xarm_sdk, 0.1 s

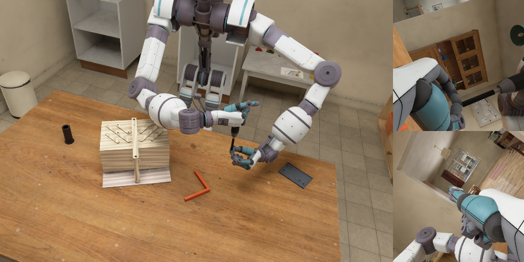R 553 341 439, -91 41 4, 41 91 2, 0, tips 84 117 98, 32 46 78, 7 44 70. L 625 315 226, 24 -92 31, -96 -27 -3, 0, tips 24 -50 133, 28 -65 135, 9 -55 82. Base. Camera 1587 381 1150, -74 -17 -65, -29 95 8
right.set_servo_cartesian([552.5, 341.2, 438.5, 25.9, -87.4, -49.9])
right.set_gripper_position(0)
right.move_thumb(84.1, 117.3, 98.4)
right.move_index(32.2, 46.1, 78.4)
right.move_middle(6.7, 43.6, 69.8)
left.set_servo_cartesian([625.3, 314.5, 226.2, -5.8, -71.8, 110.9])
left.set_gripper_position(0)
left.move_thumb(24.2, -50.0, 132.9)
left.move_index(27.7, -65.1, 135.4)
left.move_middle(8.8, -54.7, 82.3)
base.move(0.0, 0.0, 0.0)

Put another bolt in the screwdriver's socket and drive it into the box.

right.set_servo_cartesian([550.5, 342.2, 438.3, 32.2, -87.8, -56.2])
right.move_thumb(83.9, 117.2, 99.0)
right.move_index(32.1, 49.6, 73.9)
right.move_middle(7.0, 49.0, 67.9)
left.set_servo_cartesian([624.7, 314.4, 226.5, -5.8, -71.8, 111.0])
left.set_gripper_position(1)
left.move_thumb(24.5, -52.7, 131.7)
left.move_index(27.8, -62.1, 134.4)
